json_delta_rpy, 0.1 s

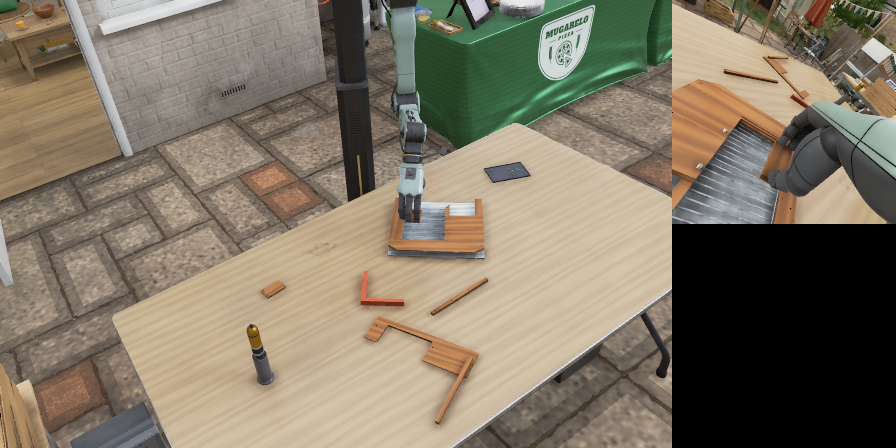R 62 -538 94, -1 -3 -100, -25 -97 3, 47, tips 19 25 148, 27 88 150, 5 92 150, -16 87 146. Base. Camera -93 -2105 1331, -6 78 -63, 100 0 -10

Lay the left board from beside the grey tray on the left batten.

{"arm": {"position": {"x": -15.9, "y": -7.0, "z": -3.6}, "rotation": {"roll": -0.1, "pitch": -0.1, "yaw": 1.2}, "grip": 0.28}}
